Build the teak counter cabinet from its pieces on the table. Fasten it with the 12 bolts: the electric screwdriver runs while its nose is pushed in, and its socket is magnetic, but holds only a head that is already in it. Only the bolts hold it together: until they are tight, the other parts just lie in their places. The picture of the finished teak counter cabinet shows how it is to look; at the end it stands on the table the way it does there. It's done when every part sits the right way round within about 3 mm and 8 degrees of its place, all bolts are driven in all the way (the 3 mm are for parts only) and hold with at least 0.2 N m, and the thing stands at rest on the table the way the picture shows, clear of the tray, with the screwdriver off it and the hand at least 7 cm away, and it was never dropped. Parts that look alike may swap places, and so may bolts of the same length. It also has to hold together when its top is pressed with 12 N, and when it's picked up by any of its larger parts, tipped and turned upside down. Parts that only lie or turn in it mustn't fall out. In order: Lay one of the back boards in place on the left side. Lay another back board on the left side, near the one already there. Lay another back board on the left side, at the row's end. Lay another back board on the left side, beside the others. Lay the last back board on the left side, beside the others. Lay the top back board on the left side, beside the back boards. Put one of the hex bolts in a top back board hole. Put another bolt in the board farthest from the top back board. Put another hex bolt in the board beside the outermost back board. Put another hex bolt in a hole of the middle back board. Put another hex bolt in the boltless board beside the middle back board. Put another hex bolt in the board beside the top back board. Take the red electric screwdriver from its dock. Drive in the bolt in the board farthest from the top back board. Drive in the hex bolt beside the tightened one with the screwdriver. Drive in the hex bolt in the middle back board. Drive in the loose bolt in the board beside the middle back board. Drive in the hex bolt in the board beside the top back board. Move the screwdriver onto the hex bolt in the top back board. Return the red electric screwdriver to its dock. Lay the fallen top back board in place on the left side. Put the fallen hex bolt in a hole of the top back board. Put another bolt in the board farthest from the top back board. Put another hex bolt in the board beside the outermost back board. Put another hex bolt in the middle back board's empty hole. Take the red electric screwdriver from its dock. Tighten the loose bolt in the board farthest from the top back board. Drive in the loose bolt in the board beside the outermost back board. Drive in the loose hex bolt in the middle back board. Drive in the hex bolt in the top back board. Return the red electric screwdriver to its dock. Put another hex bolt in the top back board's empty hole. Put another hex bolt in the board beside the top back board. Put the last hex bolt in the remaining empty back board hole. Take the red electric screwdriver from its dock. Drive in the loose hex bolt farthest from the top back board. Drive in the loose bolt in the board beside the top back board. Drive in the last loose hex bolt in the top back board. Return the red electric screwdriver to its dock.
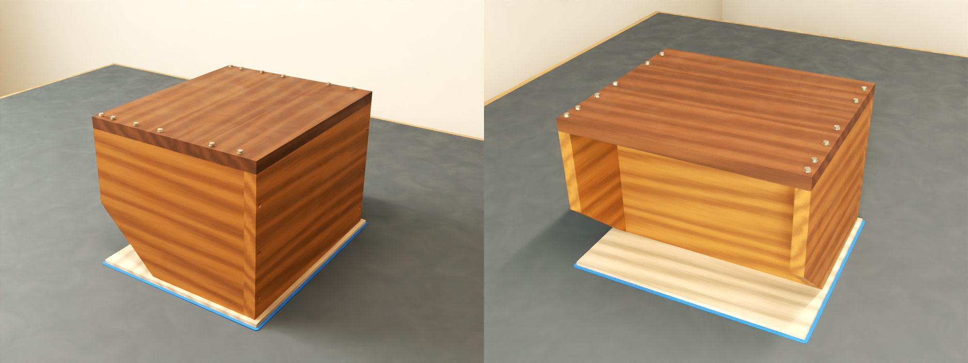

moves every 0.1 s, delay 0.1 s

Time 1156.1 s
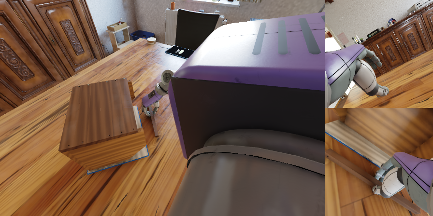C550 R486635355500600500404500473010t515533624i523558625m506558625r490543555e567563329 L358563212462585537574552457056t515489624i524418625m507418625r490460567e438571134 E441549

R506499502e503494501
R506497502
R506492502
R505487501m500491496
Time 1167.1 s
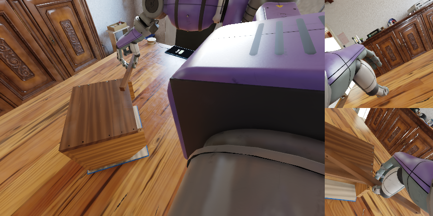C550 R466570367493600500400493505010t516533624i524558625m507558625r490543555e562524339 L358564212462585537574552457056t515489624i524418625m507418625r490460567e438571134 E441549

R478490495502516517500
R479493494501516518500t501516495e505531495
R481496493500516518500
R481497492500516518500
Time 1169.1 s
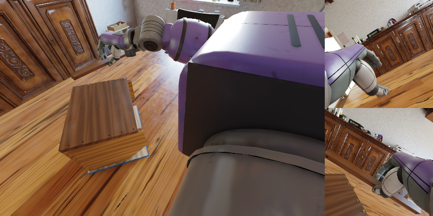C550 R448564362449585515426448544010t516533624i523558625m507557625r490543555e564549336 L358563212462585537574552457056t515489624i524418625m507418625r490460567e438571134 E441549

hold
hold
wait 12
B497498500
B489494500
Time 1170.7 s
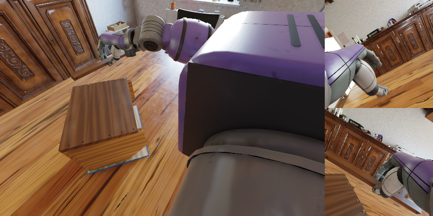C550 R448564362449585515426448544010t516533624i524558625m507558625r490543555e564549336 L358563212462585537574552457056t515489624i524418625m507418625r490460567e438571134 E441549

L502499500 B477487500
B466480500
B457475500
B451471500
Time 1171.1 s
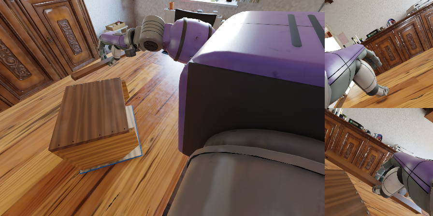C550 R448564362450585515426449544010t516533624i524558625m507558625r490543555e565548336 L359564212463585537574552457056t515489624i524418625m507418625r490460567e438571134 E441549

B448469500
B449470500
B451472500
B459476500
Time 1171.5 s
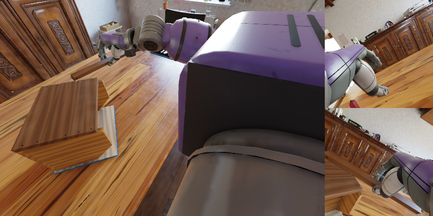C550 R448564362449585515426448544010t516533624i524558625m507558625r490543555e564548336 L358563212462585537574552457056t515489624i524418625m507418625r490460567e438571134 E441549

B468481500
B479487500
B491494500
hold
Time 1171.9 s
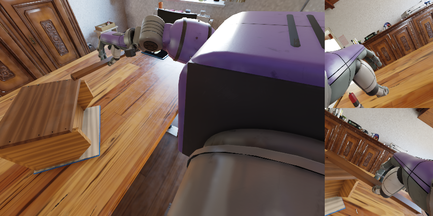C550 R448563362449585515427448544010t516533624i524558625m507558625r490543555e563549336 L358563211462585537574552457056t515489624i524418625m507418625r490460566e437571134 E441549

hold
hold
hold
hold
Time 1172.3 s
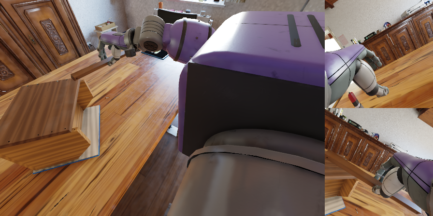C550 R448564362450585515426448544010t516533624i524558625m507558625r490543555e565549336 L359564212462585537574552457056t515489624i524418625m507418625r490460567e438571134 E441549

hold
hold
hold
hold
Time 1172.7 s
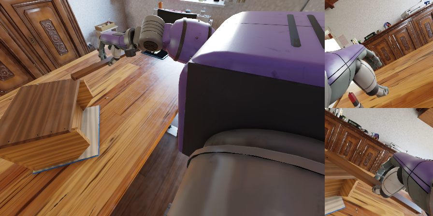C550 R448564362449585515426448544010t516533624i524558625m507558625r490543555e564549336 L358563212462585537574552457056t515489624i524418625m507418625r490460567e438571134 E441549

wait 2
E507498
E530490
E562479
Rt500516495 E592469
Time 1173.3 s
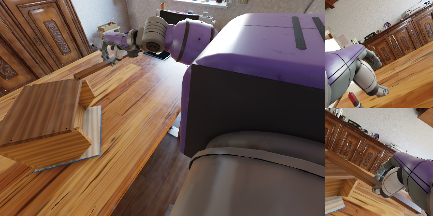C549 R453564364450585517428448546010t516533624i524558625m507558625r490543555e568549334 L358564217464585538572552454056t515489624i524418625m507418625r490460567e435572136 E443549

E606464
E600466
Rt501516495i499493497 E573475
hold
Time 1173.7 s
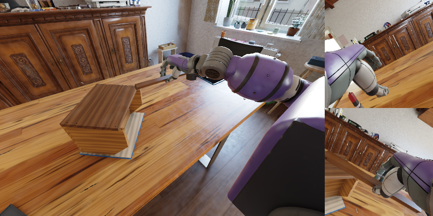C541 R511567370461585536453448571010t515533624i524558625m507558625r490543555e604552296 L365567274482585550548552429056t515489624i524418625m507418625r490460567e403575169 E467540

hold
hold
hold
hold
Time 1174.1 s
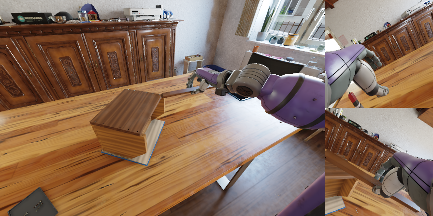C538 R531568367467585541463448577010t515533624i524558624m507558625r490543555e613553281 L373568292489585552537552423056t515489624i524418625m507418625r490460567e395576183 E475538

hold
hold
Rt502517495
hold
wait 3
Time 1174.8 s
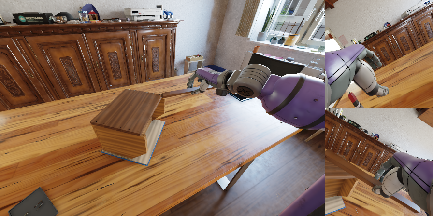C538 R531568367467585541463448577010t515533624i524558625m507558625r490543555e613553281 L373568292489585552537552423056t515489624i524418625m507418625r490460567e395576183 E475538

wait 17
R504500501501500499500
R510501503502499497500
R519503504503497495500
R528506505505495493500
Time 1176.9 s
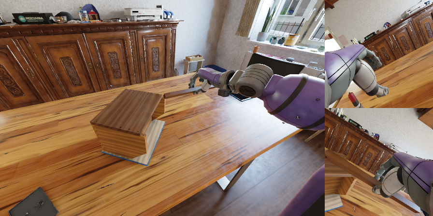C538 R535568368469585542461448576010t516533624i524558625m507558625r490543555e613553280 L373568292489585552537552423056t515489624i524418625m507418625r490460567e395576183 E475538

R528511502506491493500
R521514498506485494500
R511515495505481496500
R499513493505479500500
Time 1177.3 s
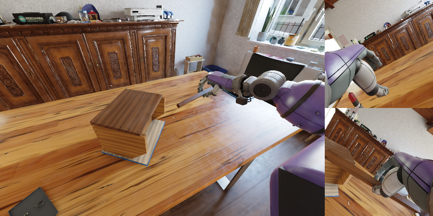C538 R545573368469584544444446563010t516533624i524558625m507558625r490543555e616554273 L373568292489585552537552423056t515489624i524418625m507418625r490460567e395576183 E475538

R489511492505479504500e492522502
R481510491506478507500
R475509490506477510500
R473507490507479513500
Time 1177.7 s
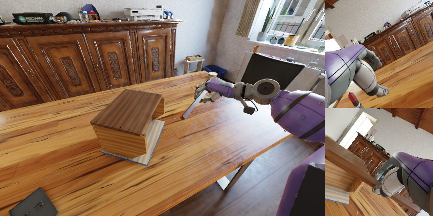C538 R539578364450578538432438538010t516533624i524558625m507558625r490543555e613563273 L373568292489585552537552423056t515489624i524418625m507418625r490460567e395576183 E475538

R472505492507483515500
R471506493507485517500
R470506494507486519500
R471505495506489521500e460533507
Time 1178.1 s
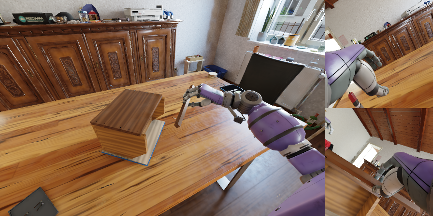C538 R525580361424559529442419514009t516533624i524558625m507557625r490543555e599582277 L373568292489585552537552423056t515489624i524418625m507418625r490460567e395576183 E475538

R470506495506493523500
R470508496505496523500
R471509497504499524500
R473510497502502523500
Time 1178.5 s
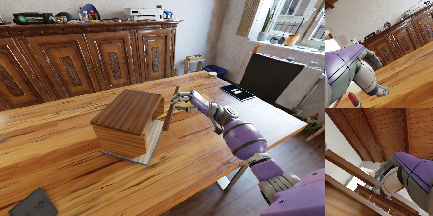C538 R511581358407527524473404501009t516533624i524558625m507557625r490543555e580596279 L373568292489585552537552423056t515489624i524418625m507418625r490460567e395576183 E475538

R477509498501503519500
R484506499501502514500e465511496
R491504500500502509500
R496502500
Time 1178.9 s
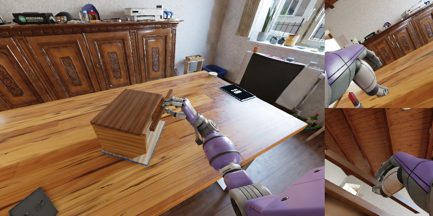C538 R503584358404501528499400500009t516533624i524558625m507557625r490543555e561604276 L373568292489585552537552423056t515489624i524418625m507418625r490460567e395576183 E475538

R499500500500500501500
R501500500
hold
hold
hold
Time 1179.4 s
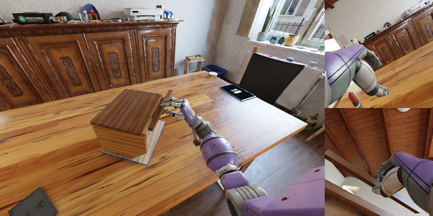C538 R502584358404499528501400500009t516533624i524558625m507557625r490543555e558605276 L373568292489585552537552423056t515489624i524418625m507418625r490460567e395576183 E475538

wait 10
Rt502516494
hold
hold
hold
hold
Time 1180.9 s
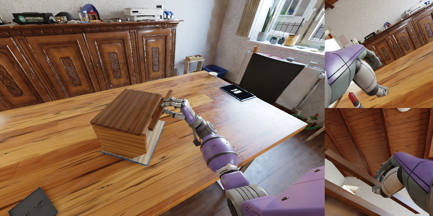C538 R502584358404499528501400500009t516533624i524558625m507557625r490543555e558605276 L373568292489585552537552423056t515489624i524418625m507418625r490460567e395576183 E475538

hold
Rt502516495
Rm499492497
hold
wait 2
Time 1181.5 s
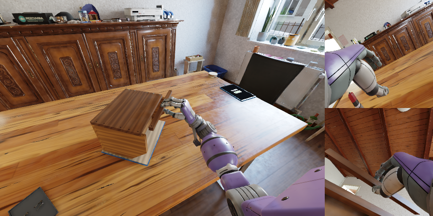C538 R502584358404499528501400500009t516533624i524558624m507557625r490543555e558605276 L373568292489585552537552423056t515489624i524418625m507418625r490460567e395576183 E475538

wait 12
Rt501516495
hold
hold
hold
hold
hold
hold
Ri499494498
hold
hold
hold
hold
hold
hold
Rm499492496
hold
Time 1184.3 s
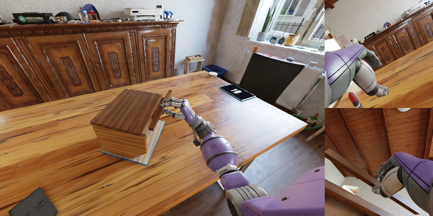C538 R502584358404499528501400500009t516533624i524558625m507557625r490543555e558605276 L373568292489585552537552423056t515489624i524418625m507418625r490460567e395576183 E475538

R499501500
R497503500501500499500
R493506501m499493497
R488511502502500499500
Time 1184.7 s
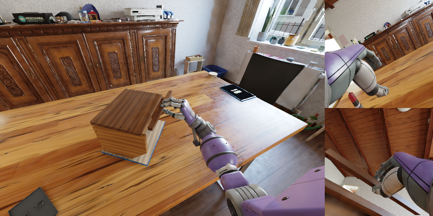C538 R502585358404500528500400500009t516533624i524558625m506557625r490543555e558605276 L373568292489585552537552423056t515489624i524418625m507418625r490460567e395576183 E475538

R486513503503500498500
R489511503
R492510502
R494508501
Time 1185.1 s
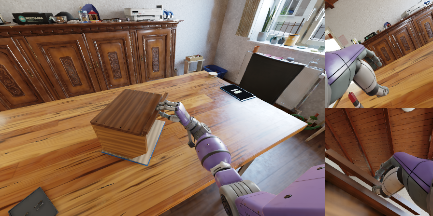C538 R497590359404501528498400497009t516533624i524558625m505557625r490543555e554604279 L373568292489585552537552423056t515489624i524418625m507418625r490460567e395576183 E475538

R495506501500500499500
R497503501t500516495
R498502500
hold
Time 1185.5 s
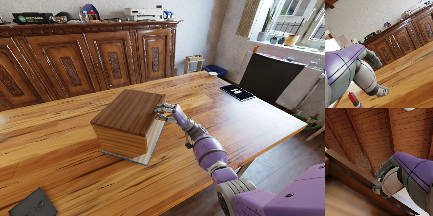C538 R495592359404501528498400497009t516533624i524558625m505557625r490543555e552604280 L373568292489585552537552423056t515489624i524418625m507418625r490460567e395576183 E475538

hold
Ri498493498
hold
hold
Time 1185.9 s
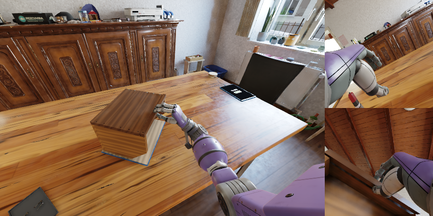C538 R494593359404501528498400496009t515533624i524558625m505557625r490543555e552604280 L373568292489585552537552423056t515489624i524418625m507418625r490460567e395576183 E475538

hold
Ri499493497
hold
hold
hold
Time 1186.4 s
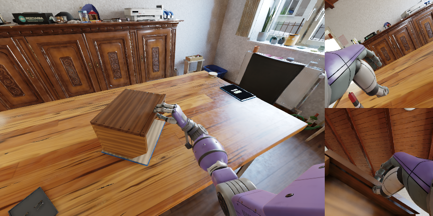C538 R494593359404501528498400496009t515533624i524558625m505557625r490543555e552604280 L373568292489585552537552423056t515489624i524418625m507418625r490460567e395576183 E475538

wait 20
R500501501500500501500
R499502501500499501500
R498502501500498501500
R499502501
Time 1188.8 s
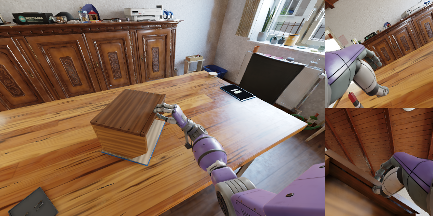C538 R494593360404500528499400496009t515533624i524558625m505557625r490543555e552604280 L373568292489585552537552423056t515489624i524418625m507418625r490460567e395576183 E475538

R499502501
hold
Rt500516495
hold
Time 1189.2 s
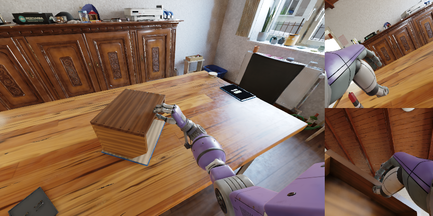C538 R494594360404500527499400496009t515533624i524558625m505557625r490543555e551603282 L373568292489585552537552423056t515489624i524418625m507418625r490460567e395576183 E475538

hold
hold
hold
hold
hold
hold
hold
Ri499492497
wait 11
Ri498492497
hold
hold
hold
hold
hold
hold
Rt500513496i499493498m500494497
Rt500506499i499497499m500497499
Rt500499500i500501500m500501500
Rt500499500i500501500
Rt500496500i500504500m500504500
Rt500494500i500507500m500508500r500498503
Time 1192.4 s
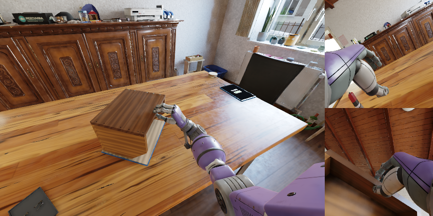C538 R494594360404500527499400497010t515533624i524558625m505558625r490543555e551603281 L373568292489585552537552423056t515489624i524418625m507418625r490460566e395576183 E475538

Rt500493500i500509501m500510500r500499505
Rt500494500m501508500r500499505
Rr500499506
Rr500499505
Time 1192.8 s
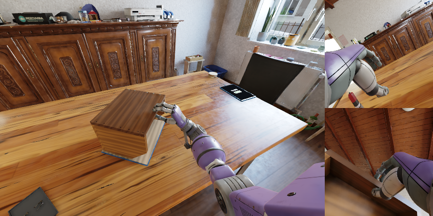C538 R494594360404500527499400496026t515526624i524567625m505568625r490542560e551603281 L373568292489585552537552423056t515489624i524418625m507418625r490460567e395576183 E475538

Ri500501500r500499504
hold
Rr500499501
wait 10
R501500500
R504500499
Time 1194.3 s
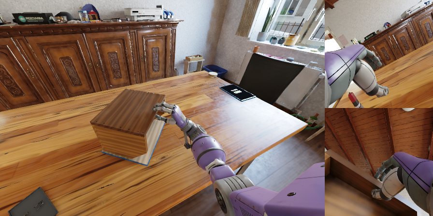C538 R494594360404500527499400496029t515525624i524569626m506569625r490540566e551603281 L373568292489585552537552423056t515489624i524418625m507418625r490460567e395576183 E475538

R507500498
R510500497
R512501496
R510504497
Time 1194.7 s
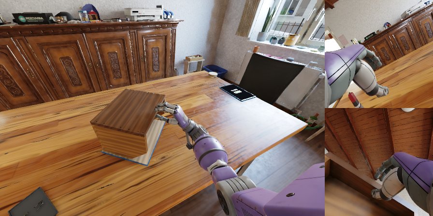C538 R497593359404500527499400496029t515525624i524569626m506569625r490540566e553603280 L373568292489585552537552423056t515489624i524418625m507418625r490460567e395576183 E475538

R506506498
R502509499
R500511500
R499509501
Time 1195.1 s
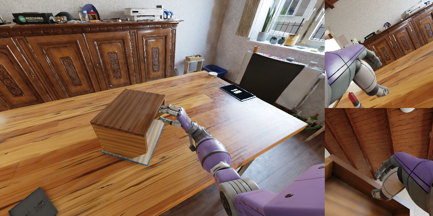C538 R499596358404500527499400496029t515525624i524569626m506569625r490540566e554604280 L373568292489585552537552423056t515489624i524418625m507418625r490460567e395576183 E475538

R498508501
R498505501
R498502500
R498500500
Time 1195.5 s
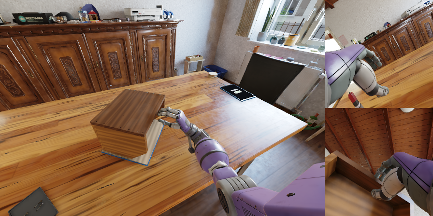C538 R499600358404500527499400496029t515525624i524569626m506569625r490540566e553603281 L373568292489585552537552423056t515489624i524418625m507418625r490460567e395576183 E475538

R498500501
hold
R501500500
R505499498
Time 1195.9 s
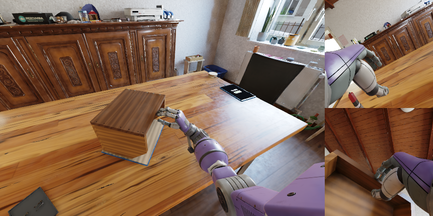C538 R498600359404500527499400496029t515525624i524569626m506569625r490540566e552603282 L373568292489585552537552423056t515489624i524418625m507418625r490460567e395576183 E475538

R510496496
R514489496
R516484496
R514484496
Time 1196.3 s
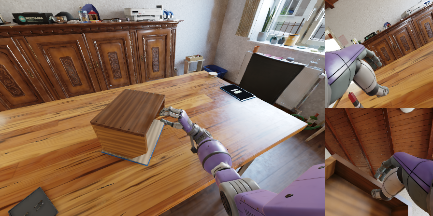C538 R502597357404500527499400496029t515525624i524569626m506569625r490540566e555604279 L373568292489585552537552423056t515489624i524418625m507418625r490460567e395576183 E475538

R510487497
R505493498
hold
hold
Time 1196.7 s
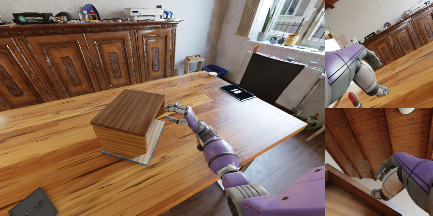C538 R507592356404500527499400497029t515525624i524569626m506569625r490540566e558605276 L373568292489585552537552423056t515489624i524418625m507418625r490460567e395576183 E475538

hold
hold
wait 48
R501499501500501497500
R501498501499501493500
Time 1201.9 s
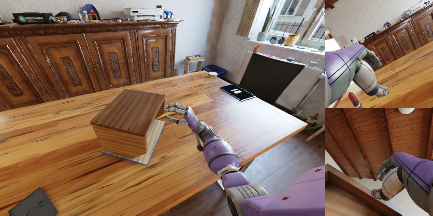C538 R506592356404500527499400497029t515525624i524569626m506569625r490540566e558605276 L373568292489585552537552423056t515489624i524418625m507418625r490460567e395576183 E475538

R502496502498502487500
R502494502498504481500e529496493
R503493503498505477500
R503492503497506476500
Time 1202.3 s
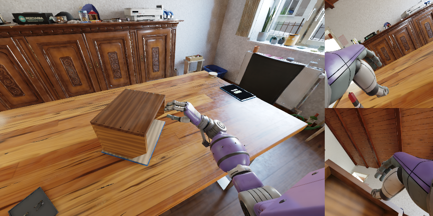C538 R507591357408523531476403499029t515525624i524569626m506569625r490540566e566604274 L373568292489585552537552423056t515489624i524418625m507418625r490460567e395576183 E475538

R503491503497507477500
R503491503497508478500
R505490504497509478500e544470506
R506489504498510479500
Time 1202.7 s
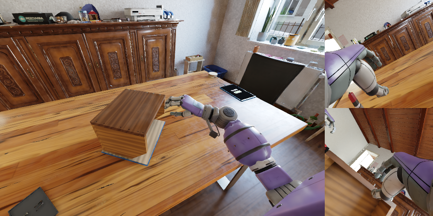C538 R509588359425555538444418509029t515525624i524569626m506569625r490540566e583597274 L373568292489585552537552423056t515489624i524418625m507418625r490460567e395576183 E475538

R507488504498512481500
R509488505497514483500
R511485505496516487500e531452511
R512484504495516491500e512478504
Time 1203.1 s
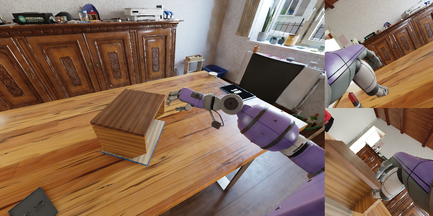C538 R514584361452574547426437524029t515525624i524569626m506569625r490540566e602577279 L373568292489585552537552423056t515489624i524418625m507418625r490460567e395576183 E475538

R514483505494518495500
R517482508493520498500
R521482509490521503500
R523480509489521508500
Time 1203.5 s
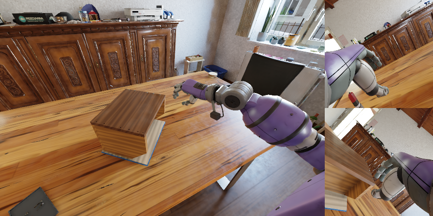C538 R521577364470581550433445549029t515525624i524569626m506569625r490540566e604573280 L373568292489585552537552423056t515489624i524418625m507418625r490460567e395576183 E475538

R521482507488519511500
R518484506489515512500
R515488505491511510500
R510492503494507506500
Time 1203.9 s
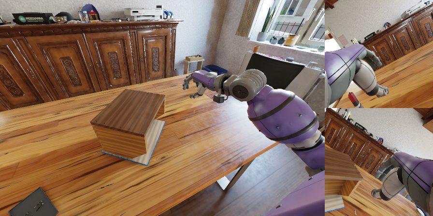C538 R530569367468584543458447573029t515525624i524569626m506569625r490540566e601577280 L373568292489585552537552423056t515489624i524418625m507418625r490460567e395576183 E475538

R504496501497503503500
R501499500499501501500
hold
hold
hold
